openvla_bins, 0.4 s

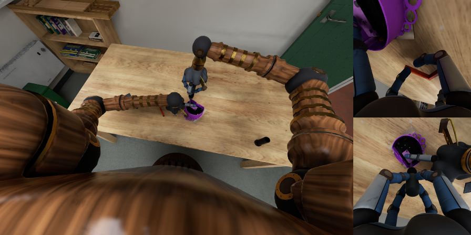R 102 -181 759, -2 42 91, -89 -42 18, 30, tips 0 -24 178, 24 0 178, 0 26 178, -25 0 178. L -12 -89 900, 0 1 100, -1 100 -1, 16, tips 0 18 163, 146 0 157, 0 -18 163, -146 0 157. Base. Camera 831, 0 -43 -90

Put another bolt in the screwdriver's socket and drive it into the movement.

128 129 129 128 128 128 19 128 128 128 128 128 128 128 128 128 128 128 128 128 128 128 128 128 128 21 128 128 128 128 128 128 128 128 128 128 128 128 128 128 128
